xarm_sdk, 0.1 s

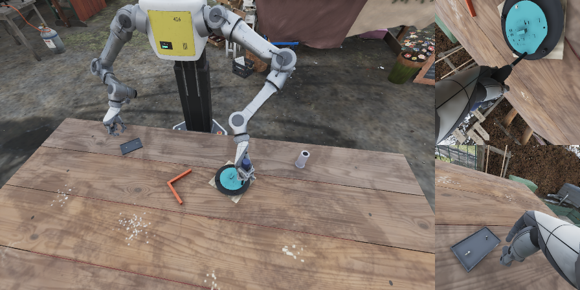R 504 -267 60, 17 22 -96, 86 -51 3, 3, tips 17 37 122, 18 65 124, 7 47 80, -11 44 71. L 717 491 157, 47 82 -32, -65 57 50, 0, tips 24 -80 122, 25 -83 101, 5 -53 84, -13 -41 79. Base. Camera 1152 409 870, -62 -12 -78, -16 99 -2
right.set_servo_cartesian([503.7, -267.1, 59.9, 178.2, -16.0, 59.8])
right.set_gripper_position(24)
right.move_thumb(17.4, 36.8, 122.0)
right.move_index(18.5, 65.0, 123.6)
right.move_middle(6.7, 46.9, 80.0)
right.move_ring(-10.7, 43.6, 71.3)
left.set_servo_cartesian([716.9, 491.4, 157.4, 122.3, 53.4, 177.2])
left.set_gripper_position(0)
left.move_thumb(24.5, -80.1, 122.0)
left.move_index(25.5, -82.9, 101.2)
left.move_middle(5.5, -53.1, 84.4)
left.move_ring(-12.6, -41.4, 79.3)
base.move(0.0, 0.0, 0.0)

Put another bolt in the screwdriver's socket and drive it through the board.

right.set_servo_cartesian([504.2, -266.7, 59.8, 178.3, -16.0, 59.8])
right.move_thumb(17.9, 36.6, 122.1)
right.move_index(18.9, 64.8, 123.6)
right.move_middle(7.0, 47.1, 79.5)
right.move_ring(-10.7, 43.9, 71.5)
left.set_servo_cartesian([716.1, 492.3, 152.9, 121.6, 53.3, 176.4])
left.move_thumb(28.1, -95.8, 109.2)
left.move_index(24.8, -76.8, 100.0)
left.move_middle(5.0, -52.6, 80.8)
left.move_ring(-12.9, -42.4, 73.8)
base.move(0.0, -0.1, 0.0)
